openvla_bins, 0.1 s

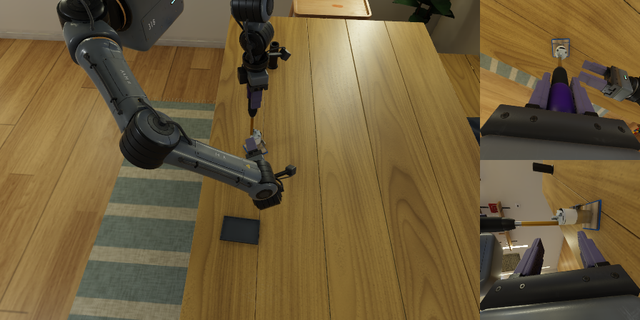R 43 -32 1014, -13 -59 80, 31 74 60, 60. L 41 -180 950, 0 58 82, 24 79 -56, 35. Base. Camera 918, 0 -58 -81

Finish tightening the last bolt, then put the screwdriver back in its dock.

128 128 128 128 128 128 162 128 127 127 128 128 128 68 128 128 128
